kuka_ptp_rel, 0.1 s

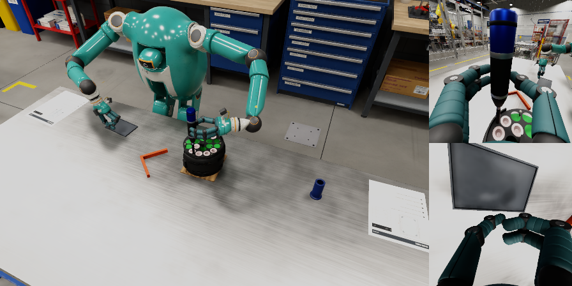R joints 55 45 -49 104 72 -80 -36, 427 -91 39, -3 33 -94, -10 94 33, 0, tips 0 0 145, 12 11 108, -12 11 109. L joints 52 90 -70 69 26 74 149, 511 426 266, 50 -87 0, -87 -50 0, 28, tips 0 23 145, 12 -23 146, -12 -23 146. Torso joints 464. Base. Camera 1305 875 1007, -68 -31 -67, -41 91 -1

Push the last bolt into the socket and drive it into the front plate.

L: PTP_REL {A1 -0.18, A2 0.03, A3 0.00, A4 0.18, A5 0.09, A6 -0.05, A7 -0.23}
L: GRIP(13.7)
